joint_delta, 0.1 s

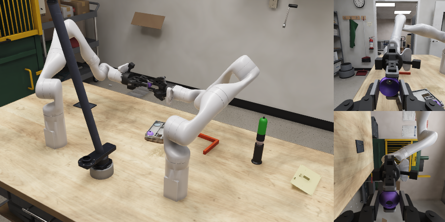R joints -11 72 -44 97 -84 49 -106, 533 101 196, 3 100 0, 0 0 100, 34. L joints -32 67 -30 94 -61 74 149, 539 141 197, 0 -100 0, -100 0 0, 34. Camera -912 -861 917, 77 46 -45, 52 -85 2

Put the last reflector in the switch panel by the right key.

R500500500500500499500491 L500499500500500500499518
